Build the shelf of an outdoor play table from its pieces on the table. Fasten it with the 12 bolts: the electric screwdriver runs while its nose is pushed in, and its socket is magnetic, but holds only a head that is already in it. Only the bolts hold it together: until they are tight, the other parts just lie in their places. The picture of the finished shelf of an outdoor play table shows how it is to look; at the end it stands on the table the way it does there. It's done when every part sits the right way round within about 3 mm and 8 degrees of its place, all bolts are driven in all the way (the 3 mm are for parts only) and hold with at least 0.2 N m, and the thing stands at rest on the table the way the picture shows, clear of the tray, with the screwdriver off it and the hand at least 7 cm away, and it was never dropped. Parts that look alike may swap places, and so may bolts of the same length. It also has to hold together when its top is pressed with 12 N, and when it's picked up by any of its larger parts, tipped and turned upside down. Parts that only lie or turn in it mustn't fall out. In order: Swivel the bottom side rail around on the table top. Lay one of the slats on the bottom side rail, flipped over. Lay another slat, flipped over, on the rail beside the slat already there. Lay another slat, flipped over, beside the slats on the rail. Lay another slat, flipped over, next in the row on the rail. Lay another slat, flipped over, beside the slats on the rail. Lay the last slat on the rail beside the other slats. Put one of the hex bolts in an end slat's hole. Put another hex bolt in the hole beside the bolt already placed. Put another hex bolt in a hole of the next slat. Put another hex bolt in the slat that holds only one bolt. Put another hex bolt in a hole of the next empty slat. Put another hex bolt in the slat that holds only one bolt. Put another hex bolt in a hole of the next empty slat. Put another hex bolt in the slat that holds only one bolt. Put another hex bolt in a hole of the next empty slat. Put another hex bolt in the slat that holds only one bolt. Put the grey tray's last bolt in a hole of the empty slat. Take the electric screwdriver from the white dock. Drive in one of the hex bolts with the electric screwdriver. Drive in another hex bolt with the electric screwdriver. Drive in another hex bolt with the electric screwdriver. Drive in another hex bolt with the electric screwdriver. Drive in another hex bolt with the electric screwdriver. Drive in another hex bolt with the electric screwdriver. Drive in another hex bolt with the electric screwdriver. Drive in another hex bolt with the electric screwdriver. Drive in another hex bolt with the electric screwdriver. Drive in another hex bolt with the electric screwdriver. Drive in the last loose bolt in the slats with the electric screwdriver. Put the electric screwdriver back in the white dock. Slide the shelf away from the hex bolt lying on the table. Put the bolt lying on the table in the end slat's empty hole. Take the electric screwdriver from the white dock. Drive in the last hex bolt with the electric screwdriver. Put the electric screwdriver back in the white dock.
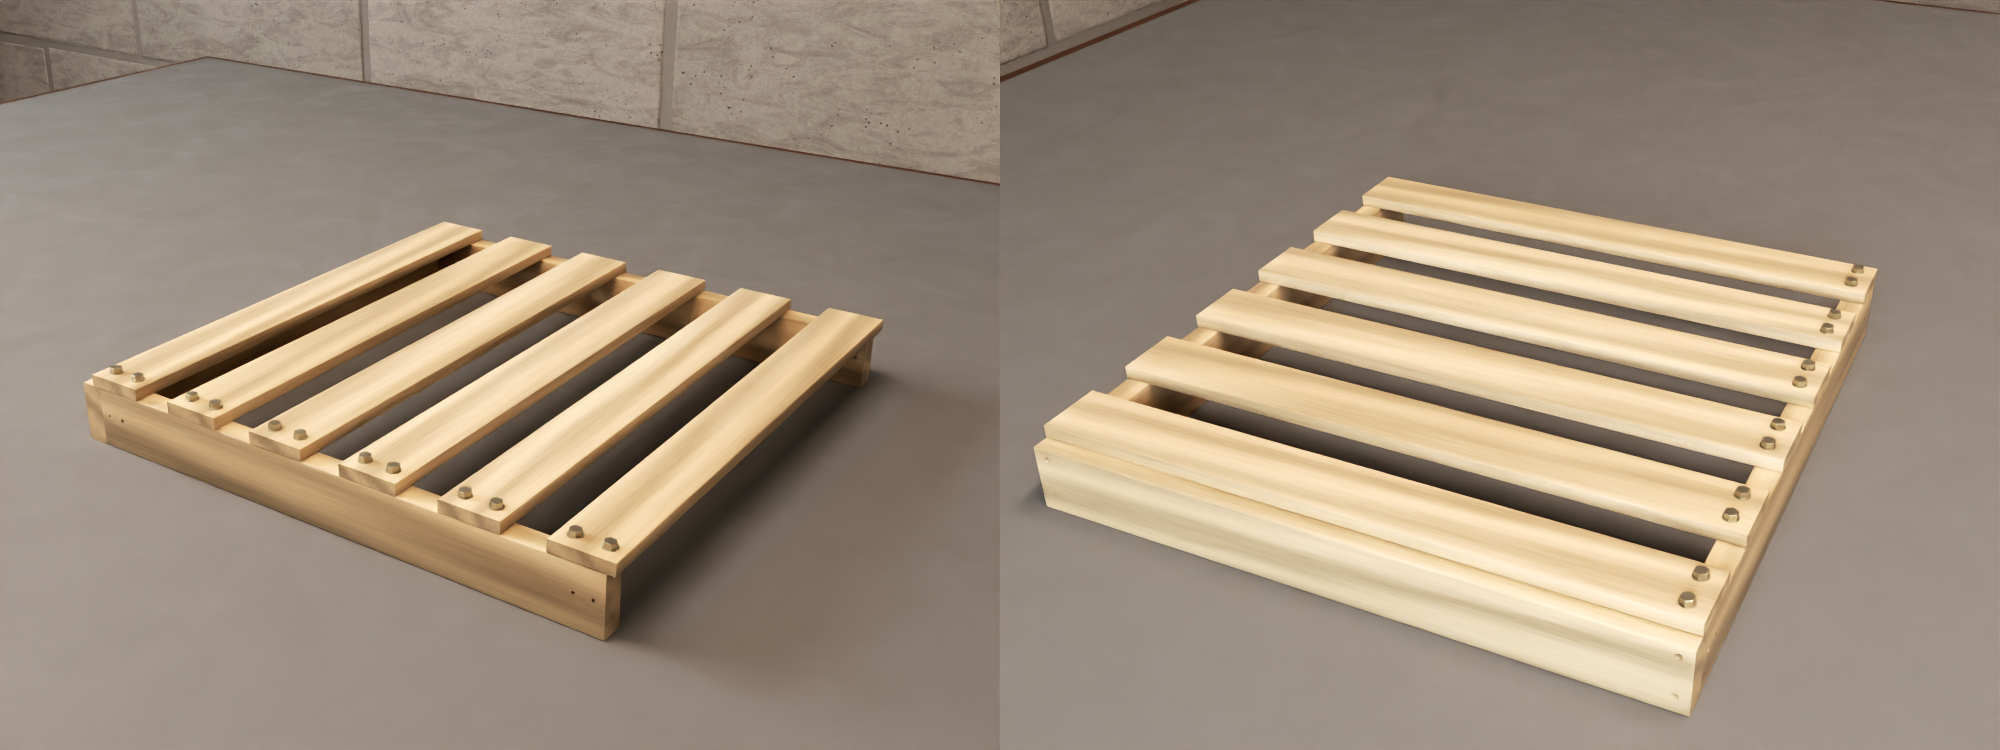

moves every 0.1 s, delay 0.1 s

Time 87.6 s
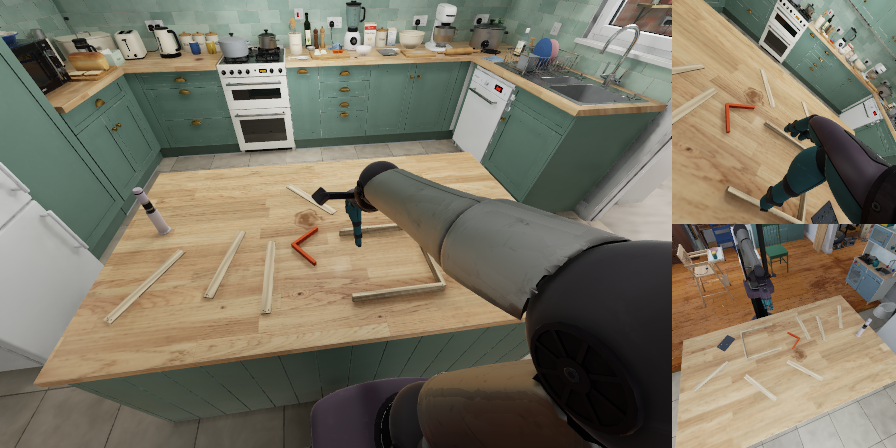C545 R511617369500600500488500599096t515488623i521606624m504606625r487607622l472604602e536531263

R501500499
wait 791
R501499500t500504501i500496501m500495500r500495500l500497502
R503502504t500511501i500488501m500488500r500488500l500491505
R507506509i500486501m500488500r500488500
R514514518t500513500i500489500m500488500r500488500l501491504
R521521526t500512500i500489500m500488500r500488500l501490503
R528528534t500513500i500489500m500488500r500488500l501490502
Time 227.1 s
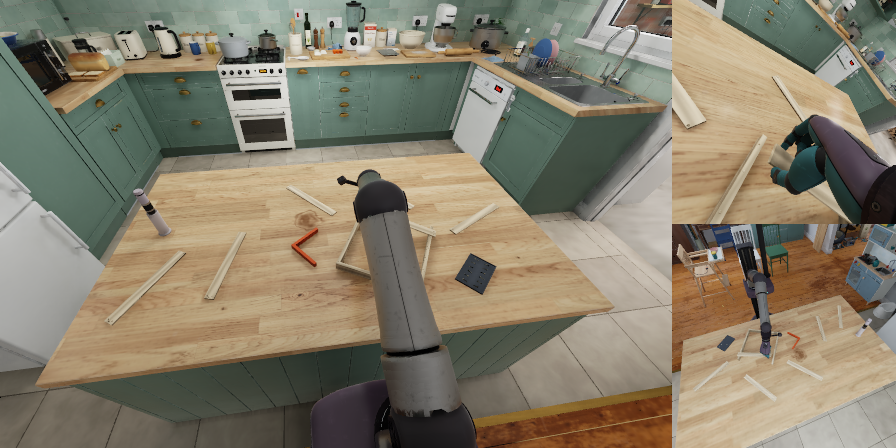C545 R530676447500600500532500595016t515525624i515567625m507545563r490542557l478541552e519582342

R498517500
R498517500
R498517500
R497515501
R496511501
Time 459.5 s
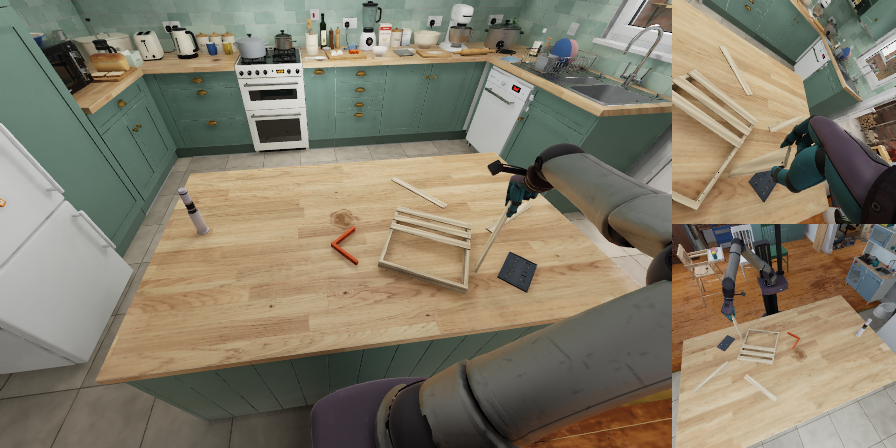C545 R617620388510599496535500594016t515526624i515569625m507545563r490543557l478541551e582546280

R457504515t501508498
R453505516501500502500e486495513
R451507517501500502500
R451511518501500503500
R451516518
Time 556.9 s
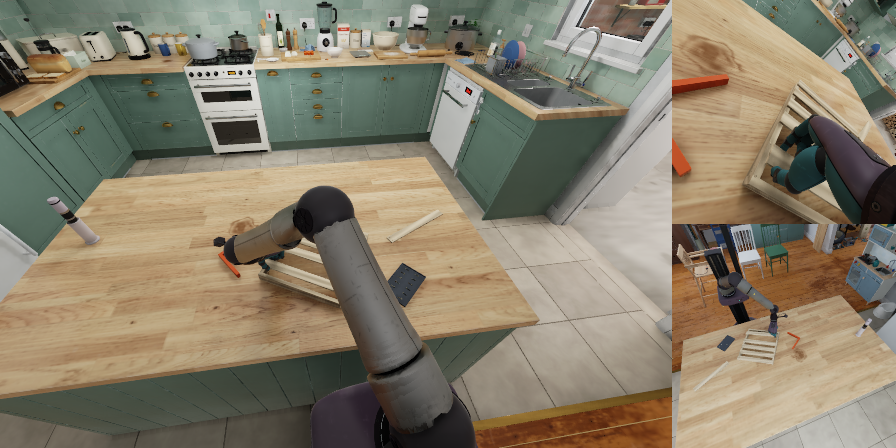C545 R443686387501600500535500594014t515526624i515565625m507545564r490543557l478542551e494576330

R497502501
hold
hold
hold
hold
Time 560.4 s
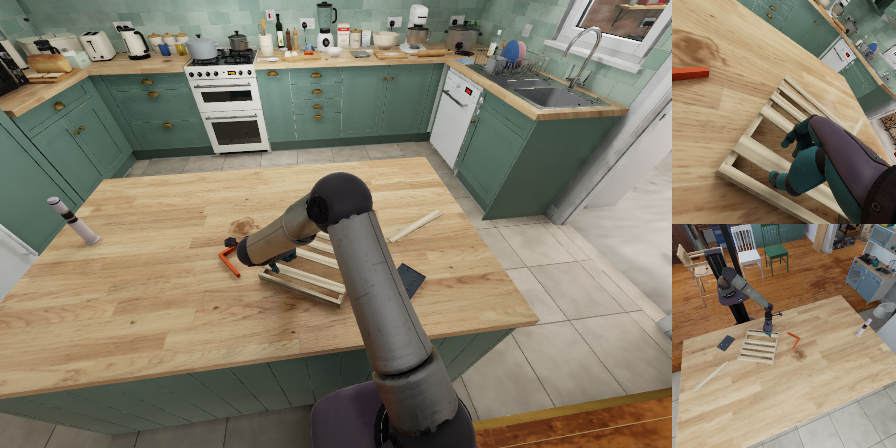C545 R458681382500600501535499594025t515519625i515575626m507543574r490540566l479539560e504564326

R546499482
R535499486
R524499491
R512500495
hold
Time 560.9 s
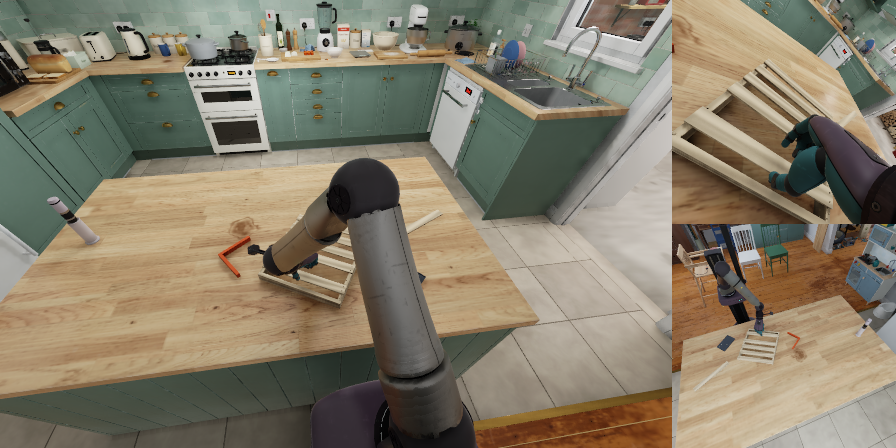C545 R474678377500600500536500593026t515518625i515576625m507543574r490540566l479539560e511555323

hold
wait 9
R501500499
R501503499
R500507499
R500511498
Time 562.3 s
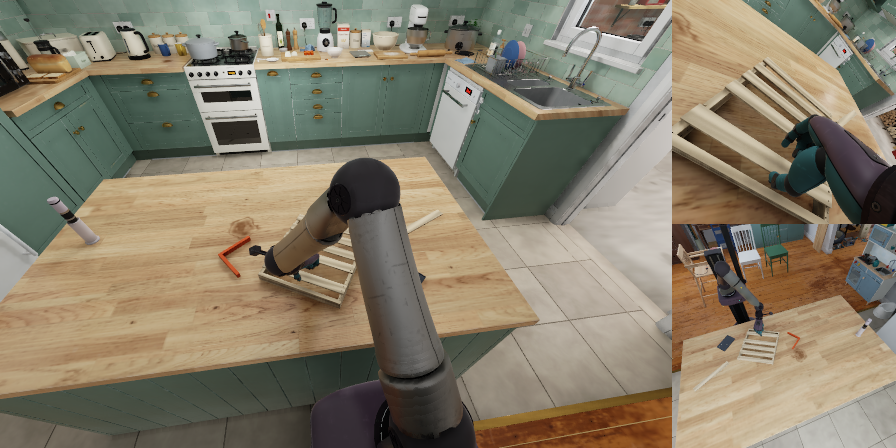C545 R472681376500600500535500594026t515518625i515576625m507543574r490540566l479539560e509558323

R500512498
R500511498
R500509499
R500506499
hold
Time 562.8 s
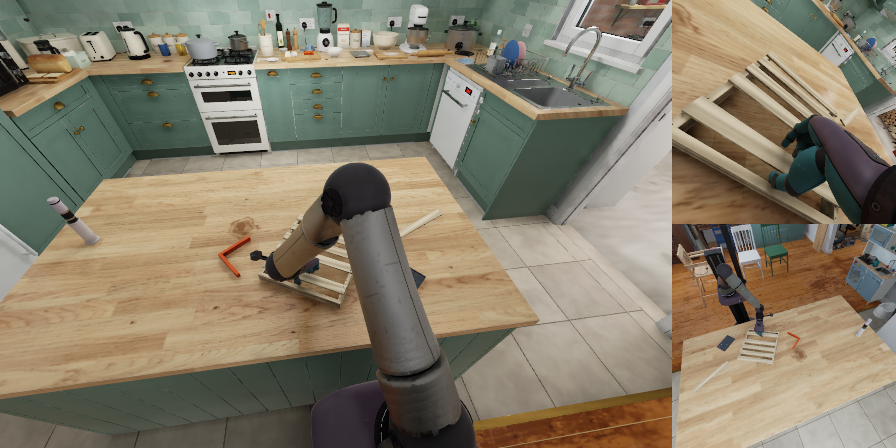C545 R471686376500600500535500594026t515518625i515576625m507543574r490540566l479539560e507561325

R501501499
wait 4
Rt500505500i500495500
hold
Rt500505500i500495500
Rt500505500i500495500
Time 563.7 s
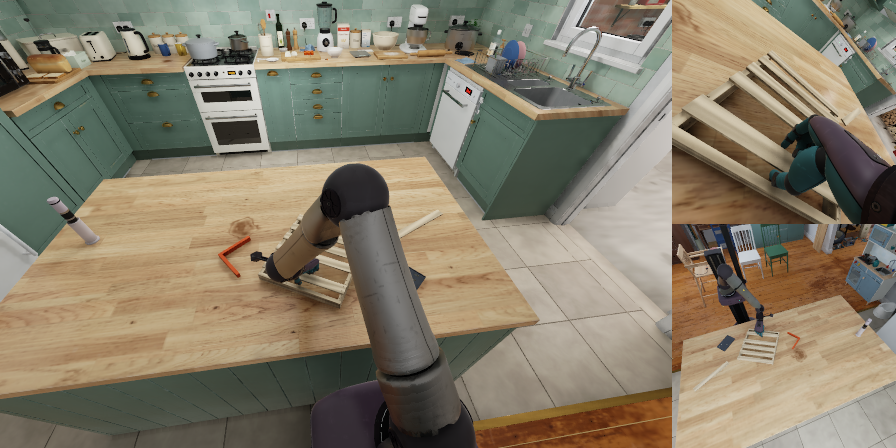C545 R471687376500600500535500594021t515522625i515572625m507543574r490540566l479539560e507561325

Rt500504500i500495500
Rt500501500i500499500
Rt500504499i500496499r500500499l500500499
Rt500508498i501492498m500500497r500500497l500500497
Rl501500497
Rt500508498i501491498m500500497r500500497
Rm500500497r500500497l501501497
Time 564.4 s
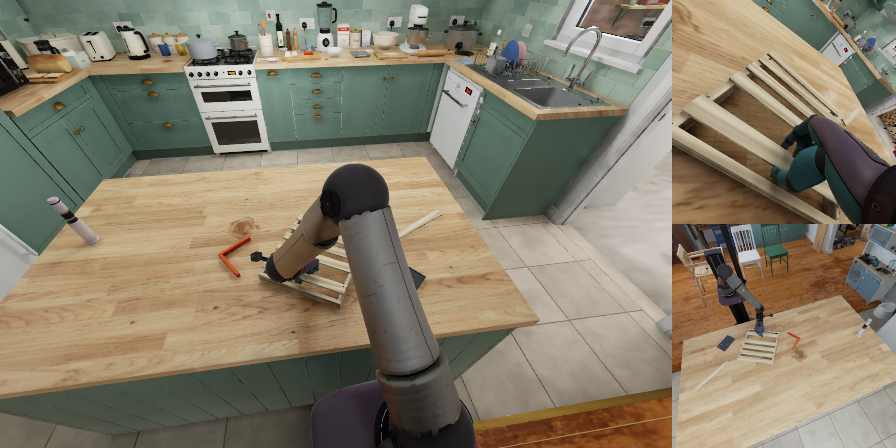C545 R471687376500600500535500594015t515526624i515569625m507543571r490540563l479539557e507561325

Rm500500497
Rm500500497r500500497l500500498
Rm500500497r500500497l500500498
Rm500500497
Rm500500497r500501498l500501498
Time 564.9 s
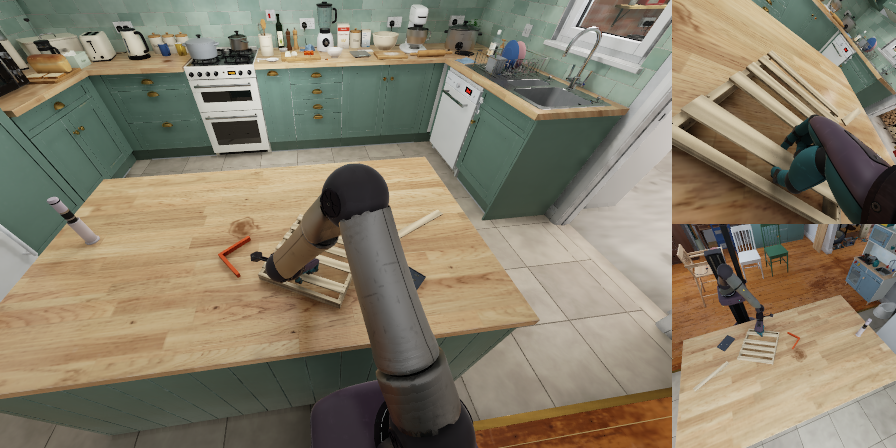C545 R471687376500600500535500594015t515525624i515568625m507543567r490540559l479540553e507561325

R503494505500501500500m500501498
R506487512l500501499
R509480518m500501499r499501499l500501499e515493500
R510478519
R508483515r500501499
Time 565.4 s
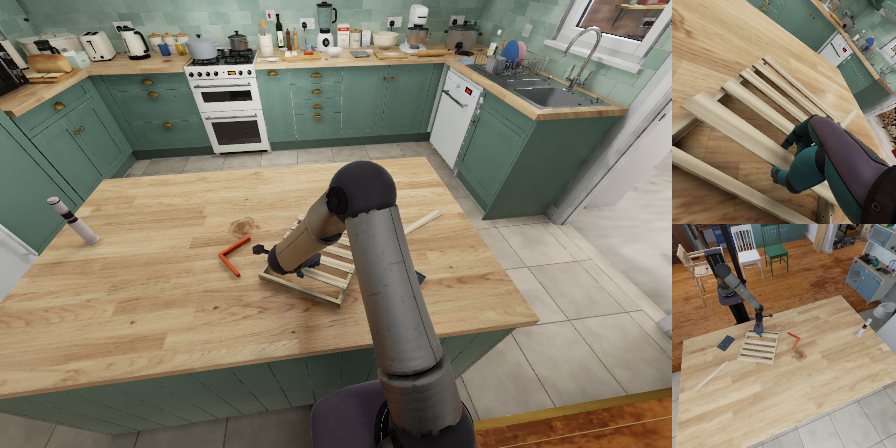C545 R473683380501600500536500593016t515525624i515568625m507545564r490541557l478541552e509560325

R505491508t501508498r500501499
hold
hold
Rt501508499
hold
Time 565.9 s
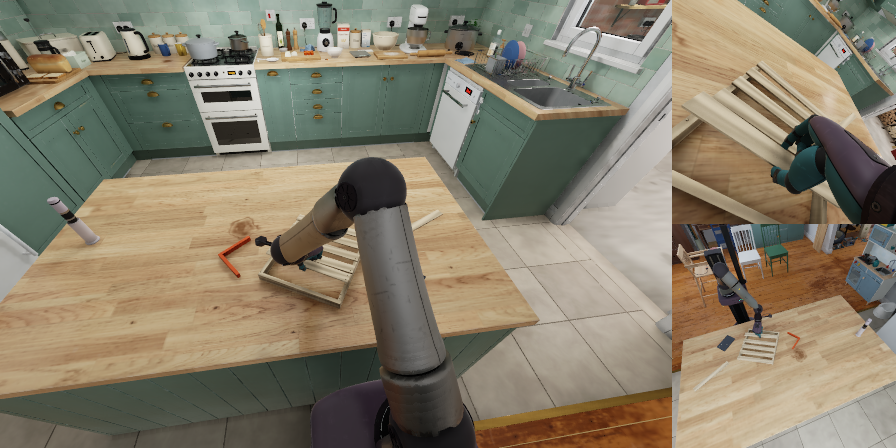C545 R475680383501600500536500593016t515525624i515568625m507545564r490542556l478541551e512559325

hold
hold
hold
hold
hold
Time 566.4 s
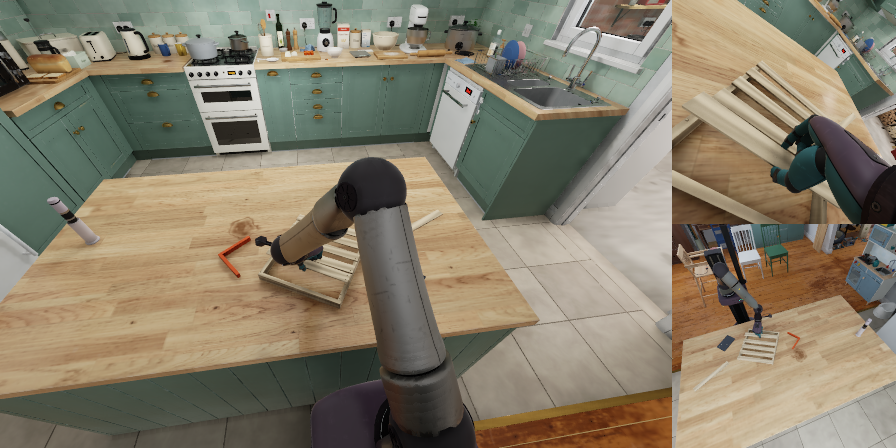C545 R475680383501600500536500593016t515525625i515568625m507545564r490542556l478541551e512559325

hold
hold
hold
hold
hold
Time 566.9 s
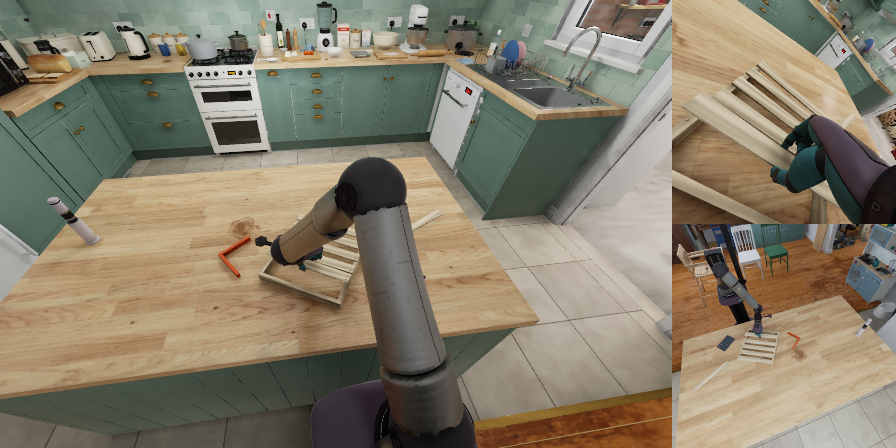C545 R475680383501600500536500593016t515525625i515568625m507545564r490542556l478541551e512559325

hold
hold
hold
hold
hold
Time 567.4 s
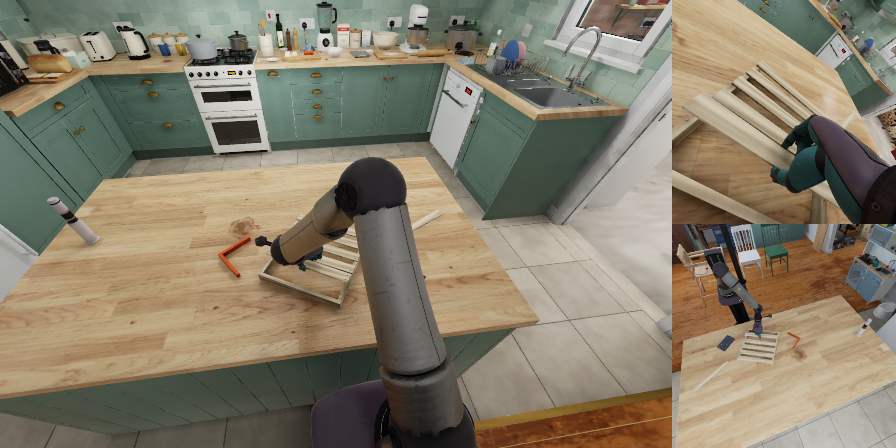C545 R475680383501600500536500593016t515525625i515568625m507545564r490542556l478541551e512559325

hold
hold
Rt500508498
hold
hold
hold
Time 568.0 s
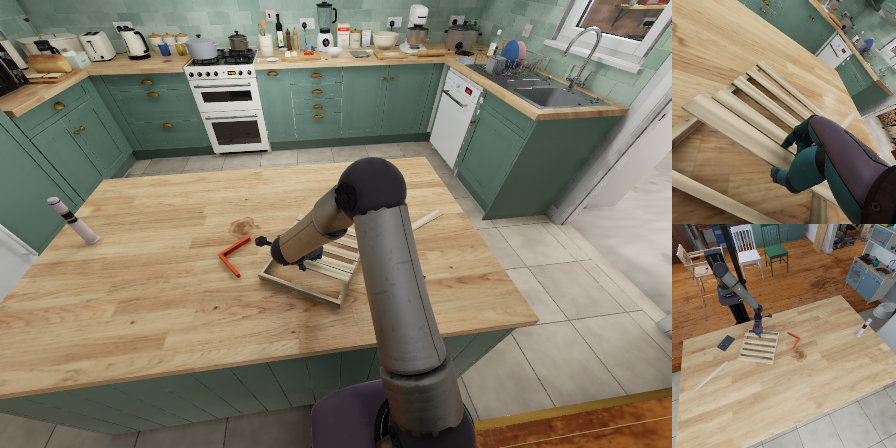C545 R475680383501600500536500593016t515525624i515568625m507545564r490542556l478541551e512559325

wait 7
R500501499
R500503499500500499500
R500507499
R500510498500500498500
R500512498
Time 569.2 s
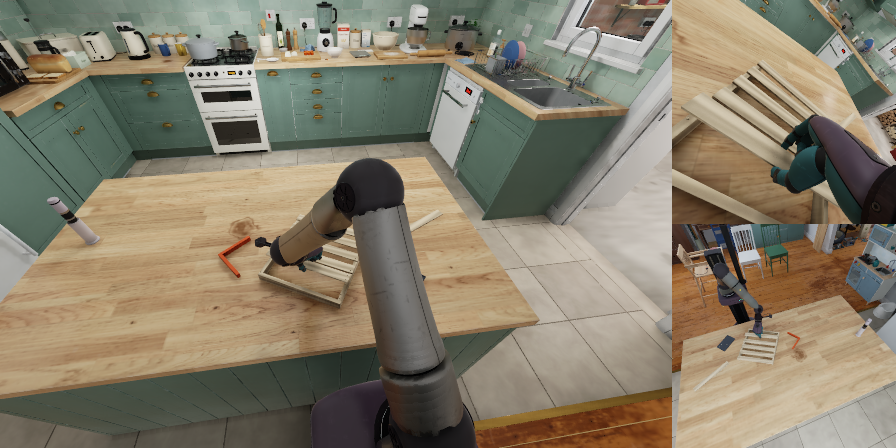C545 R474681383501600500536500593016t515525624i515568625m507545564r490542556l478541551e511559325

R500511499500501499500
R501509500
R501507499
R501505499500500500500
hold
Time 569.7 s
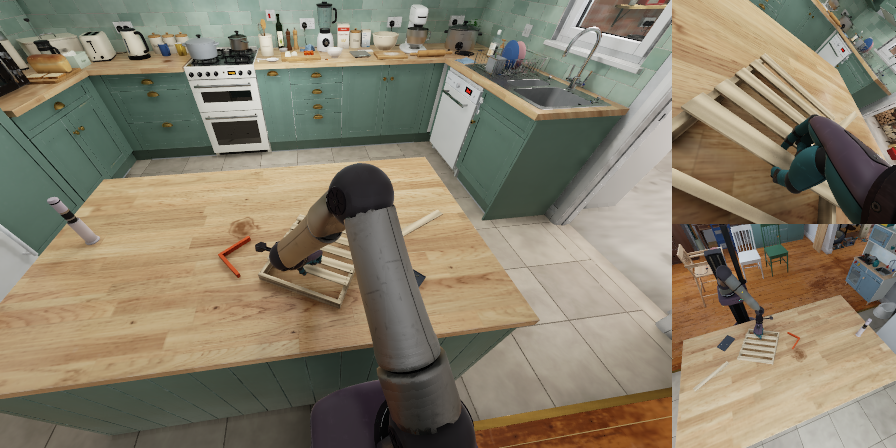C545 R474686383503600500537499593016t515525624i515568625m507545564r490542556l478541551e509563328

hold
hold
hold
Rt501508498
hold
hold
